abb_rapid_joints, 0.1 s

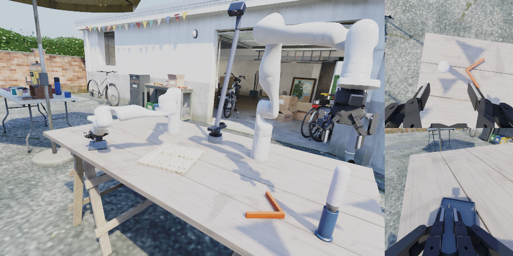R joints 38 89 80 65 -29 78 -93, 598 -460 56, -25 -79 -56, -95 31 -1, 13. L joints -4 32 71 89 -50 75 -106, 460 672 297, 34 5 -94, 14 -99 0, 71. Camera 1170 656 466, -78 -57 -27, -60 80 6
T_ROB_R: MoveAbsJ [38.1,89.5,80.4,65.1,-28.9,77.8,-92.6], vmax, fine, tool0;
T_ROB_R: g_MoveTo 13.4;
T_ROB_L: MoveAbsJ [-4.0,31.8,71.4,89.4,-49.6,74.7,-106.0], vmax, fine, tool0;
T_ROB_L: g_MoveTo 70.6;

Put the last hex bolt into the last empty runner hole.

T_ROB_R: MoveAbsJ [38.2,92.2,81.1,62.7,-28.2,79.8,-94.4], vmax, fine, tool0;
T_ROB_L: MoveAbsJ [-4.1,31.8,71.3,89.4,-49.7,74.7,-105.9], vmax, fine, tool0;
